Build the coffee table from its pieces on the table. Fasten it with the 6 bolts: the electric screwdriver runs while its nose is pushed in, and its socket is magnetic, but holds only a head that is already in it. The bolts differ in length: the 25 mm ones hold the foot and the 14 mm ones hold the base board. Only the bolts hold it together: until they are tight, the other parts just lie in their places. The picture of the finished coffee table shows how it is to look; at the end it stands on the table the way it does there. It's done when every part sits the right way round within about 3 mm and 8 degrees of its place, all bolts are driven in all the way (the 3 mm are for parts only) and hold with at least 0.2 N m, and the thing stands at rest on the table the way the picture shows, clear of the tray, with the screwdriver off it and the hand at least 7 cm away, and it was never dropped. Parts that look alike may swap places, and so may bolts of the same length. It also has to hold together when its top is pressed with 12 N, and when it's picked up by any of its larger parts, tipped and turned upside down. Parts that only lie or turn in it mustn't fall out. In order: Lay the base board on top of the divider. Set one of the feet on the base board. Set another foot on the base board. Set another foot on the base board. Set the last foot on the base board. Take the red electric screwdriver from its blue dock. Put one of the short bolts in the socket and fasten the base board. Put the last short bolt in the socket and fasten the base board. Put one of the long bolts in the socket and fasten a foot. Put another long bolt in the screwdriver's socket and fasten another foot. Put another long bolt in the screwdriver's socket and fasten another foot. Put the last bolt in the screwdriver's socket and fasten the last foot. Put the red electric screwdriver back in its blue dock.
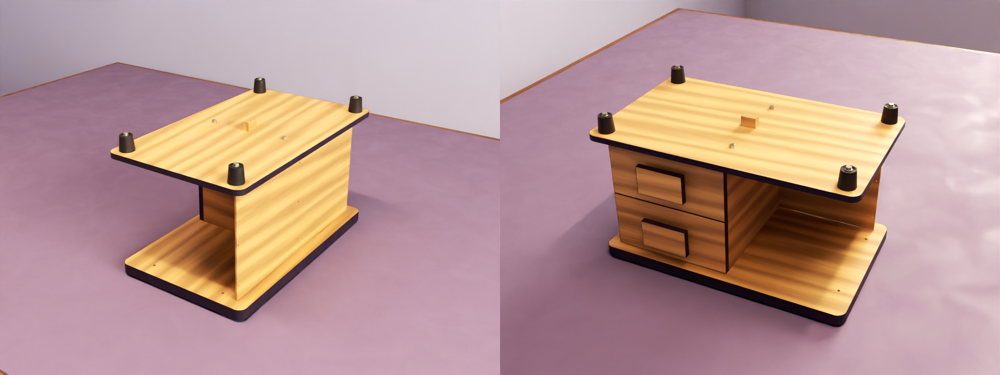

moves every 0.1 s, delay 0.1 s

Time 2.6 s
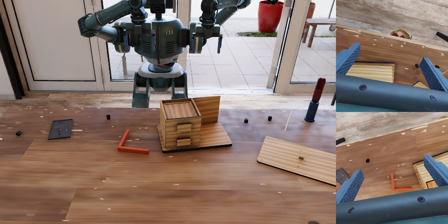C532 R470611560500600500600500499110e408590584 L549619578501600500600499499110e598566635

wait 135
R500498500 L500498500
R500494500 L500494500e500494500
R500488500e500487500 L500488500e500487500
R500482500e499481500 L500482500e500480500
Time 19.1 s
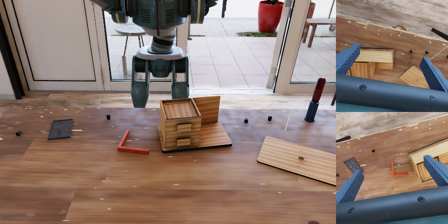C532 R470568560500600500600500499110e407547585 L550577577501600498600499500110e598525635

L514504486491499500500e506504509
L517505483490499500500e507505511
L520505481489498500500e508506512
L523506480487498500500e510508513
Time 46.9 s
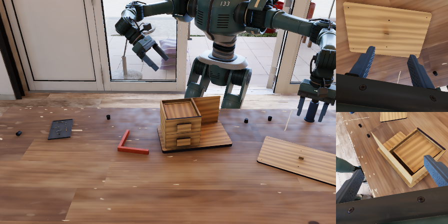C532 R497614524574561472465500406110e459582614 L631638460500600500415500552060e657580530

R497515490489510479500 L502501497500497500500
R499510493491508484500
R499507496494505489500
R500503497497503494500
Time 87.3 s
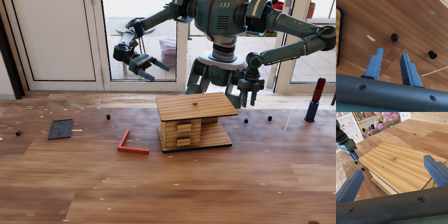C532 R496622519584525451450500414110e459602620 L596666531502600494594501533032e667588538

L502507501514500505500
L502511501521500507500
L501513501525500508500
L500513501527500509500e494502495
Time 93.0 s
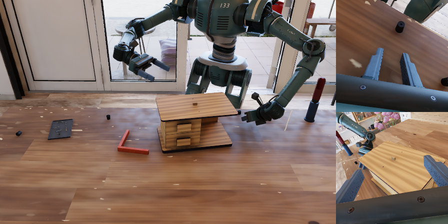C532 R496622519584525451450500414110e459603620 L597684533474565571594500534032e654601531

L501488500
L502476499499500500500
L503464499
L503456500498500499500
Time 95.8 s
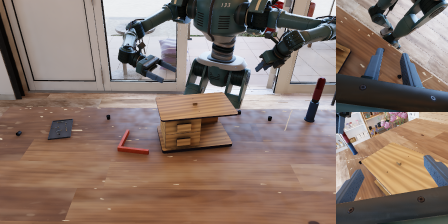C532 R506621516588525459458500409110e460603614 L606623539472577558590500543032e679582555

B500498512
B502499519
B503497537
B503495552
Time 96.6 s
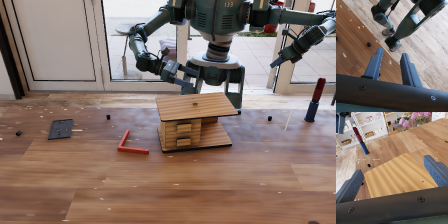C532 R534621505595525481480500402110e466603589 L625623550460577550578500563032e692582583

B504495556
B503496544
B502497528
B501499513
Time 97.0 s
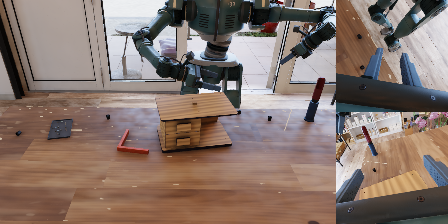C532 R555622500597525497497500400110e474603571 L638623560452577542566501575032e698582603

B502499512
B505498523
B507497531
B506498524
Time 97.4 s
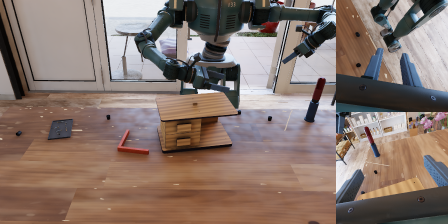C532 R561621498597525502502500400110e477603565 L641623562450577539562500578032e699582609

hold
hold
hold
hold
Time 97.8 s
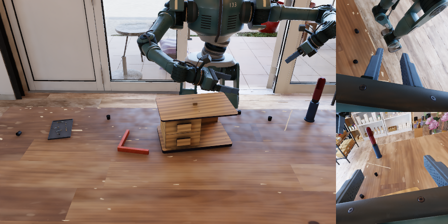C532 R567622497597525506506500400110e479603559 L644623564448577537559500581032e700582613

hold
hold
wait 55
L496501499499501499500
L490503497497501496500
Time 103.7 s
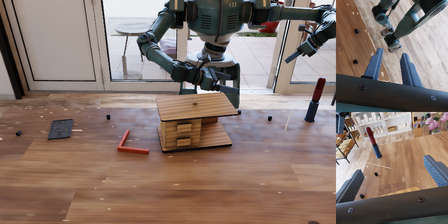C532 R567622497597525506506500400110e479603560 L643623564448577537559500581032e700582613

L478506495494503492500
L465511492491505488500
L456518490489506486500
L454524490488506486500
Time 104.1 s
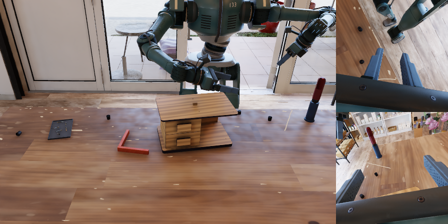C532 R567621497597525506506500400110e479603560 L632627561461587532563500577032e698583607

L457528490487506487500
L461531489487505488500
L463535489488505488500e473509456
L463538490488505489500
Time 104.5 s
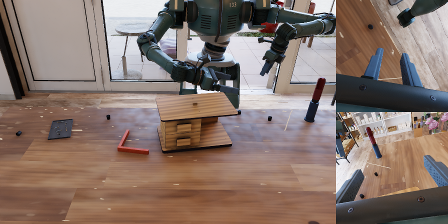C532 R567621497597525506506500400110e479603560 L614639557481597518570500572032e691587588

L464539491488505490500
L468541493489504491500
L473540493490504492500
L478534493492503493500
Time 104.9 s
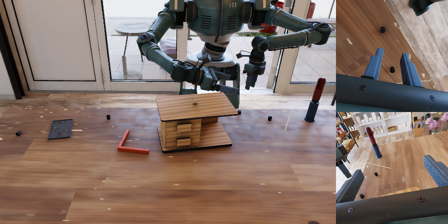C532 R567621497597525506506500400110e479603560 L600656553497600503575501567032e676593571

L483525495494502495500
L489516497495501497500
L494508499497501498500
L498503500
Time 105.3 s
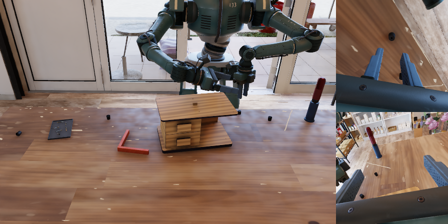C532 R567621497597525506506500400110e479603560 L593666551504600494576501564032e666599564

hold
hold
hold
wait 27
L500501500501499501500
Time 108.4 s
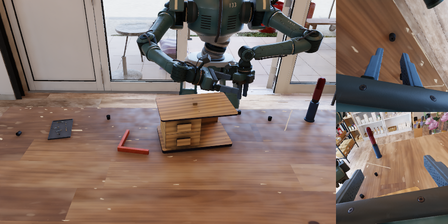C532 R567622497597525506506500400110e479603560 L593666551504600494577501564032e665600563

L500502500504498503500
L500505500508496507500
L498509500514492513500
L498512500518489517500
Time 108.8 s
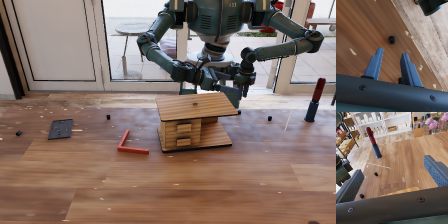C532 R567621497597525506506500400110e479603560 L593668551494600506572500569032e668601566

L498513500519488520500
L498514501518488521500
L498514501517488522500
L498514501516488523500
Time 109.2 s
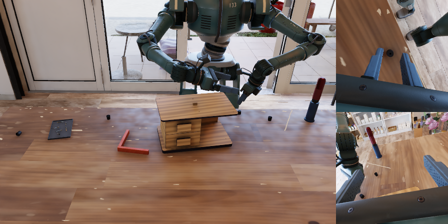C532 R567621497597525506506500400110e479603560 L592673551466591526561500579032e674606573

L499516500514490521500
L499517500511494518500
L499517500508497513500
L500516501505499509500
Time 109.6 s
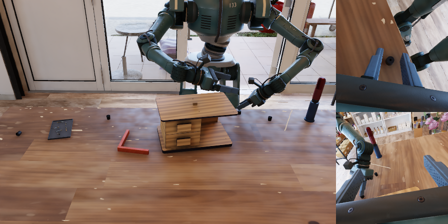C532 R567622497597525506506500400110e479603560 L592680551439571535550500586032e676614580

L500511501503500505500
L500506500502500503500
hold
hold
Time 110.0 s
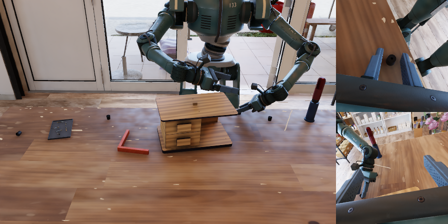C532 R567622497597525506506500400110e479603560 L592684551434564538550500587032e675619581

hold
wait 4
L500501500
L501502500
L502504500
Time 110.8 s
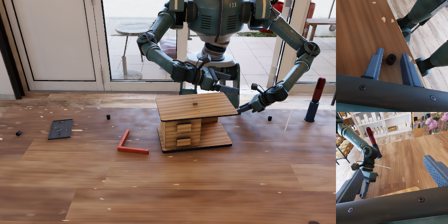C532 R567622497597525506506500400110e479603560 L592684551434565538550500587032e674619581

L501506500
L500506500
L500504500
hold
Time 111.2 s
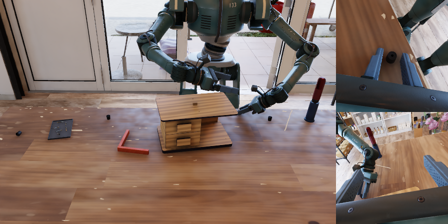C532 R567622497597525506506500400110e479603560 L592687551434565538550500587032e674620582

hold
L500500500500500500468
hold
hold
hold
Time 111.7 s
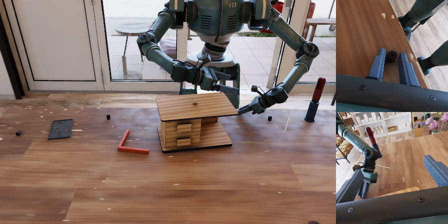C532 R567622497597525506506500400110e479603560 L592687551434565538550500587020e674620582

hold
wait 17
L500499500
R495498503500500502500 L500496500
R488495508500500504500 L500491499
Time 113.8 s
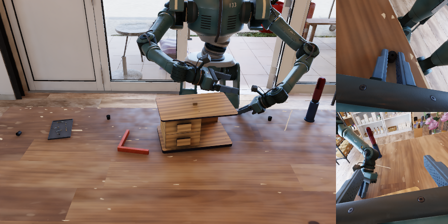C532 R566621497596526506506500400110e478602560 L592686551434565538550500587016e674620582

R476490514499499508500 L500480497e506488498
R466488520499498512500 L500470494500498500500
R459486524499498515500 L498461490500496500500
R457487526499498516500 L495455486500495500500
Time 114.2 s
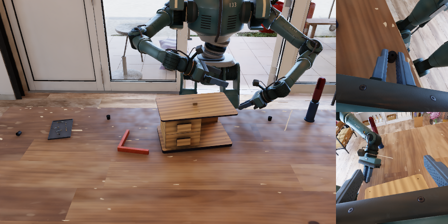C532 R556617503592538507508499400110e469597563 L592677550433565537548500588016e676616581

R454489527499498516500 L495451483500495500500
R452494528499498516500 L495450482500494500500
R453499528499498516500 L496452483500494501500
R454502528499498516500e475482527 L495453484500494501500
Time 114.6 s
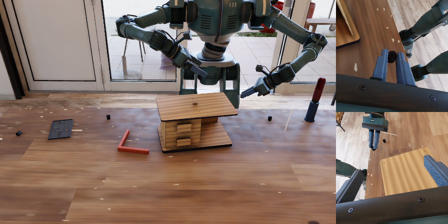C532 R536613514581559507510499400110e454587573 L590656542430565531541500591016e679608580

R453503527499498516500 L495457482500494500500
R452503526498498516500 L495460479500492500500
R454507526498498516500 L494469472501490500500
R456509526499498516500 L492477465500487501500
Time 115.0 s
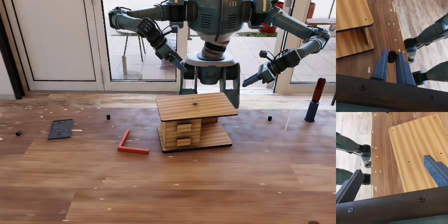C532 R516615526565576507512499401110e444581585 L588638534427565523531501595016e679601577

R458512526499498516500 L488487458500485500500
R459514525499498515500 L486495453500483500500
R463514522499498513500 L486498451499482500500e483496482
R467512519499498511500e492499522 L487498449499482500500
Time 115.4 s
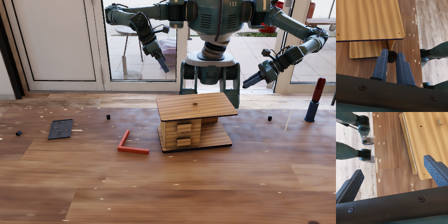C532 R498620536547588506514499401110e437579597 L583633516424564507509500600016e674599571

R477508514499499508500 L488498449499482500500
R486505508499499505500 L488500450500482500500
R494504504500499503500 L490505457500484500500
R498501501 L491508466499487500500
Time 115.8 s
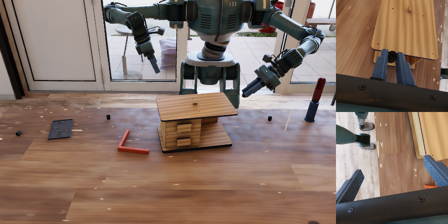C532 R489623541537593505516499401110e435579605 L578633495424564488484499599016e665598563

L494515481499492500500
L497520493
L499518500
L500511501
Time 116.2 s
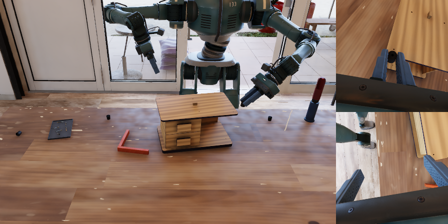C532 R489623541537593506516500401110e435579605 L576639488426564480474500597016e660600561

L500506501500500499500
hold
hold
hold
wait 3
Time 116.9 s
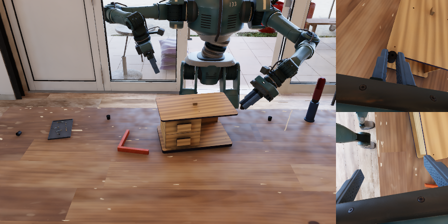C532 R489623541537593506516500401110e435579605 L576641488426564480474500597016e660601561

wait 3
L498500500
L495500500
L490501499
L485503499
L484504499
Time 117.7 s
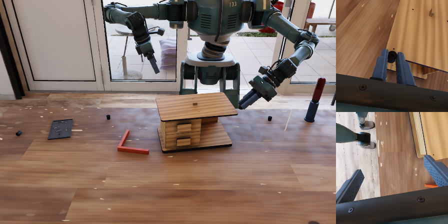C532 R489623541537593506516500401110e435579605 L574641488426564480474500597016e658601560

L487505499
L492505499
L495504500
L498503500
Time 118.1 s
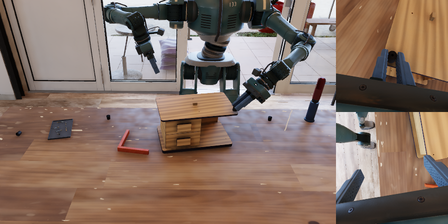C532 R489623541537593506516500401110e435579605 L569643488426565480474500597016e654602558

hold
hold
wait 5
L500501500
L500502500
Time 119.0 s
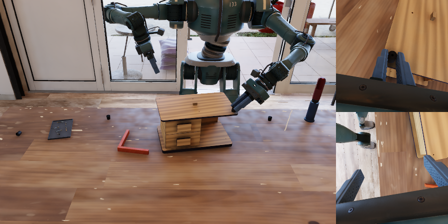C532 R489623541537593506516500401110e435579605 L568644488426564480474500597016e654602558

hold
L500501500
L500501500
L499502500
hold
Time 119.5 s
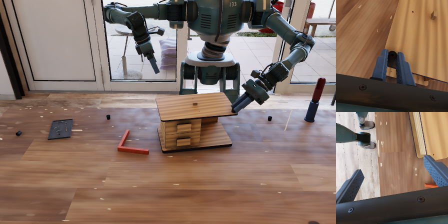C532 R489623541537593506516500401110e435579605 L568645488426564480474500597016e654603558

L500502500
L500502500500500500515
L500500500500500500511
hold
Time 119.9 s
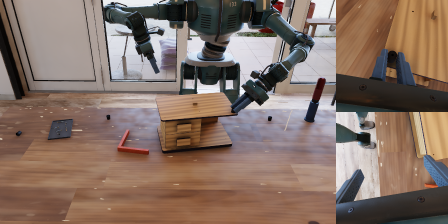C532 R489623541537593506516500401110e435579605 L568646488426564480474500597021e653603558

hold
hold
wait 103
L500499500
L500495500
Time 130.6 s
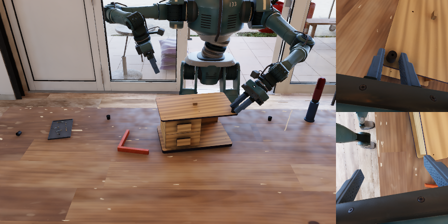C532 R489623541537593506516500401110e435579605 L568645488426564480474500597027e653603558

L499489501
L498479501
L498470502500500499505
L506469506501498496500
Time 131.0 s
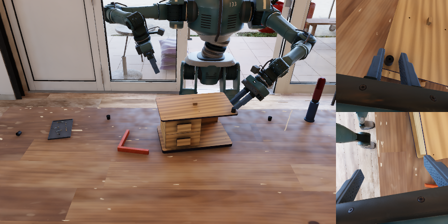C532 R489623541537593506516500401110e435579605 L567639488426564480474500597029e654601558

L515474514503495492500
L528486523505492486500
L538496530506489482500
L543501532508488480500
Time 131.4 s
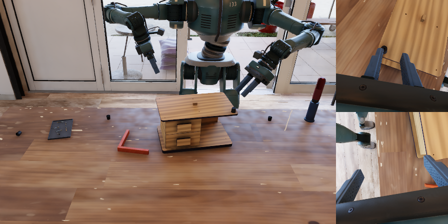C532 R489623541537593506516500401110e435579605 L576630495439576478466500594032e661590559

L544502532509488480500
L544503533510488480500
L543504535511488480500
L540506535512488481500
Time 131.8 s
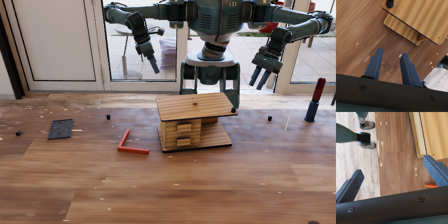C532 R489623541537593506516500401110e435579605 L594631509466592480449501586032e671580565

L537510533513489483500
L534518529512490485500e505494505
L532526525511491486500
L529535522510492488500
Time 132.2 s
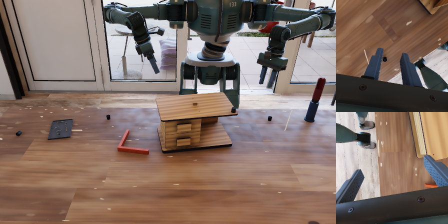C532 R489623541537593506516500401110e435579605 L609636523491599492436500577032e675576569

L527542521510493490500
L525545520509493491500
L523544519509493491500
L520538516508494492500
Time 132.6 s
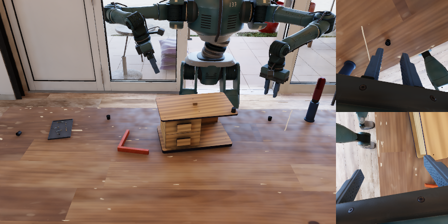C532 R489623541537593506516500401110e435579605 L620654531506600506428500569032e677581570

L516531513506496494500
L511521510504497496500
L507513507503498498500
L503505503501499499500
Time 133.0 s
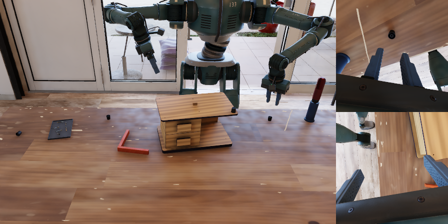C532 R489623541537593506516500401110e435579605 L626666537513598515424500565032e676586570

L501501501
hold
L500500500
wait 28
L500502500502500498500
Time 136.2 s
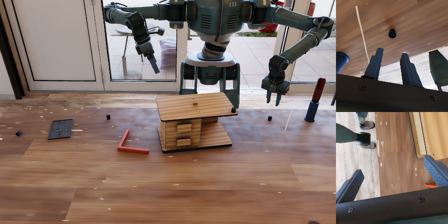C532 R489623541537593506516500401110e435579605 L627666537513598516424500565032e676587570

L500506500506500495500
L500515498512500490500e473506479
L501523497518500485500
L501526496520500483500
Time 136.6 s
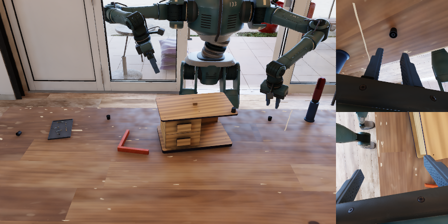C532 R489623541537593505516499401110e435579605 L627671537523593528424500564032e671588565

L500526496519500483500
L499523497515500487500
L499520500509500492500
L501514501504500495500
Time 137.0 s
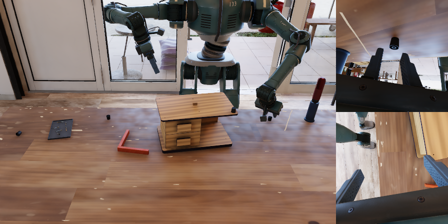C532 R489623541537593506516500401110e435579605 L627681535541576550423499564032e649599555

L500509501502501497500
L500505500
hold
hold
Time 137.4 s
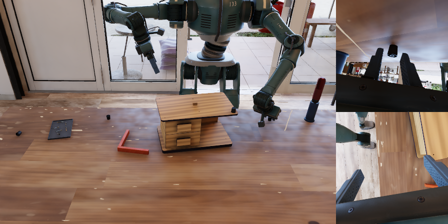C532 R489623541537593506516500401110e435579605 L627685536544573552424500565032e643603555

hold
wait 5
L500502500
L500505501
L500506502
